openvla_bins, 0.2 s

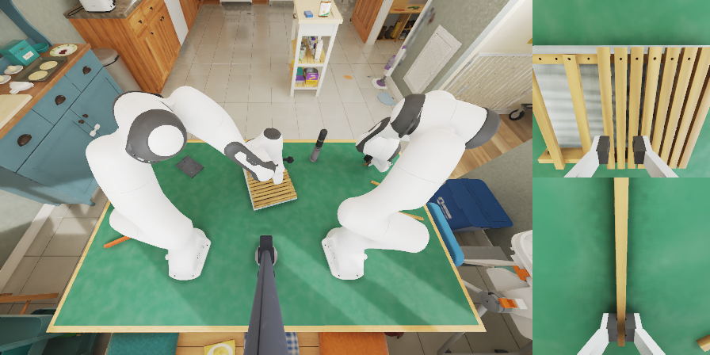R 616 -90 1066, 2 52 86, 38 79 -49, 7. L 32 -32 932, 3 50 87, 28 83 -48, 24. Head 0 60. Camera 1656, 0 -50 -87

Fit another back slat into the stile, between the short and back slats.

128 125 123 128 128 128 0 127 126 126 128 124 119 76 128 128
